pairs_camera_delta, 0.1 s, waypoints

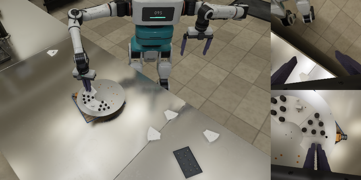R -307 -5 1274, -1 65 76, -98 -15 12, 7. L 353 -227 1186, -2 65 76, 100 -2 5, 128. Base. Camera 1025, 1 -65 -76

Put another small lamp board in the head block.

R: position x=+2 y=+3 z=+0 grip=-7 | L: position x=+0 y=+0 z=+0 rotation rx=+0.0 ry=-0.3 rz=-0.3 | base forward=+0 left=+0 turn_left=+0.0
